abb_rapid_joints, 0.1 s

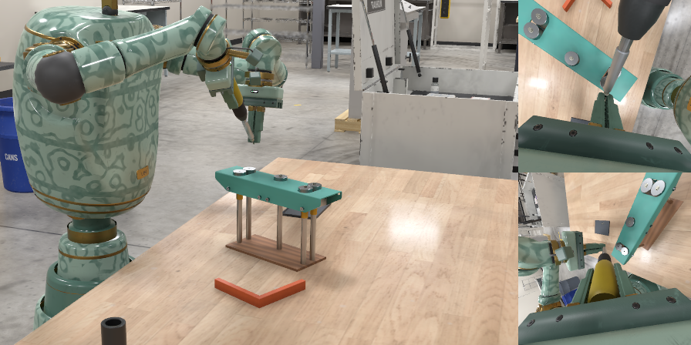R joints 103 57 -78 113 145 -77 62, 440 -118 371, 0 71 -71, 25 -68 -68, 34. L joints 80 19 -62 106 126 -128 36, 440 19 250, 0 -22 -98, -100 0 0, 3. Torso joints 305. Base. Camera 1033 -1607 635, -32 91 -26, 94 34 1
T_ROB_R: MoveAbsJ [103.3,56.7,-78.1,113.4,144.9,-77.0,62.5], vmax, fine, tool0;
T_ROB_R: g_MoveTo 34.0;
T_ROB_L: MoveAbsJ [79.6,19.1,-62.2,105.9,125.6,-128.1,36.4], vmax, fine, tool0;
T_ROB_L: g_MoveTo 2.8;
Set_torso [305.3];
Set_base [0.0,0.0,0.0];

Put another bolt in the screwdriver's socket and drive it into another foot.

T_ROB_R: MoveAbsJ [102.6,56.6,-77.7,113.9,144.1,-76.7,60.7], vmax, fine, tool0;
T_ROB_R: g_MoveTo 24.0;
T_ROB_L: MoveAbsJ [79.9,19.1,-62.2,106.0,125.8,-128.1,36.6], vmax, fine, tool0;
T_ROB_L: g_MoveTo 0.2;
Set_base [-0.1,-0.1,0.0];
